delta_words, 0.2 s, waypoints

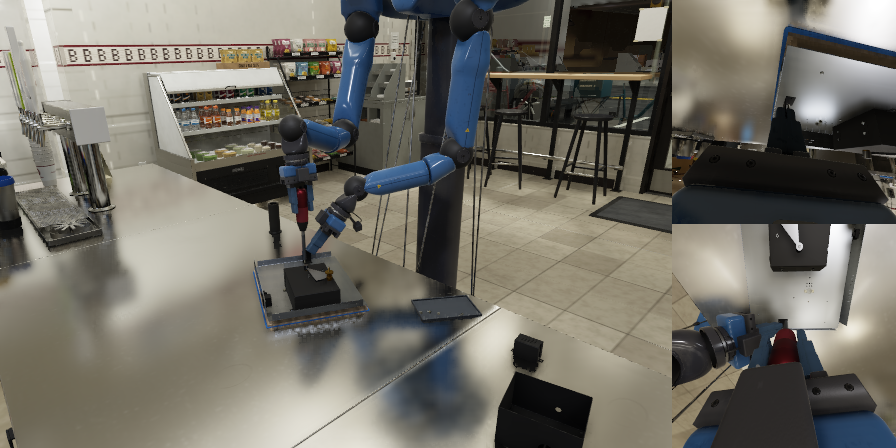R -106 404 1227, 8 98 -16, -90 0 -43, 36. L -85 541 1248, -61 77 -18, 28 0 -96, 1. Base. Camera 597, -1 35 94, 100 3 0

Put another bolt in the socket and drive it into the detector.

R down 4 tipaway 0 close 36 L right 1 down 1 tipaway 0 close 1 B500500500
